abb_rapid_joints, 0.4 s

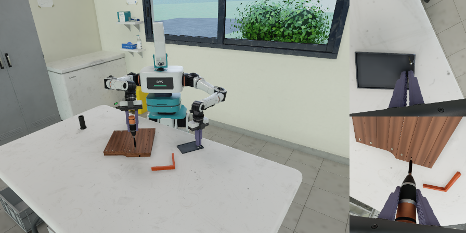R joints 103 15 -89 63 -99 73 -145, 692 -61 185, 52 13 -84, -25 97 -1, 36. L joints 81 44 -76 75 -99 96 -109, 553 312 19, 0 1 -100, -65 76 1, 6. Torso joints 216. Base. Camera 1914 384 875, -89 -14 -44, -14 99 -4
T_ROB_R: MoveAbsJ [103.2,15.1,-89.2,62.7,-99.1,72.6,-145.1], vmax, fine, tool0;
T_ROB_R: g_MoveTo 36.2;
T_ROB_L: MoveAbsJ [81.3,43.8,-76.1,75.2,-98.8,96.3,-109.1], vmax, fine, tool0;
T_ROB_L: g_MoveTo 6.2;
Set_torso [215.9];
Set_base [0.0,0.0,0.0];

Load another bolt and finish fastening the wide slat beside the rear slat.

T_ROB_R: MoveAbsJ [103.3,15.2,-89.1,62.8,-99.0,72.7,-145.0], vmax, fine, tool0;
T_ROB_R: g_MoveTo 0.0;
T_ROB_L: MoveAbsJ [81.0,43.8,-75.6,76.1,-98.6,96.2,-103.1], vmax, fine, tool0;
T_ROB_L: g_MoveTo 3.7;
